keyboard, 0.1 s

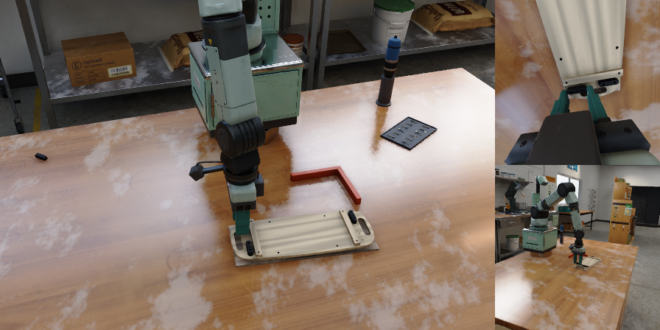R -13 740 800, 0 100 0, 15 0 -99, 36. Camera 1541, 0 59 81, 100 0 0

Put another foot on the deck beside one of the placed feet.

> f1 x7
